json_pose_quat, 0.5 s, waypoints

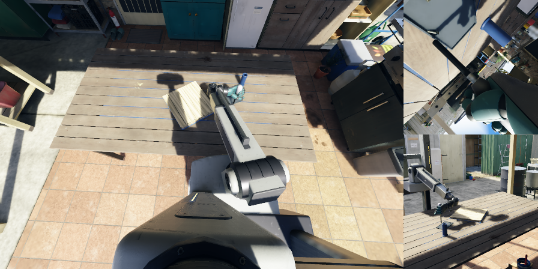R 574 -103 133, -54 -84 -6, 83 -53 -18, 0, tips 35 65 101, 18 32 74, 5 29 74, -8 26 68, -19 27 69. Base. Camera 10 173 884, 36 1 -93, 3 -100 0
{"arm": {"position": [0.574, -0.103, 0.133], "rotation": [0.273, 0.604, 0.403, -0.631], "gripper": 0.000, "thumb": [0.035, 0.065, 0.101], "index": [0.018, 0.032, 0.074], "middle": [0.005, 0.029, 0.074], "ring": [-0.008, 0.026, 0.068], "little": [-0.019, 0.027, 0.069]}, "base": [0.000, 0.000, 0.000]}

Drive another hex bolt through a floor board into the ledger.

{"arm": {"position": [0.575, -0.102, 0.133], "rotation": [0.276, 0.603, 0.404, -0.630], "thumb": [0.034, 0.068, 0.100], "index": [0.020, 0.032, 0.074], "ring": [-0.008, 0.027, 0.054], "little": [-0.018, 0.028, 0.047]}}
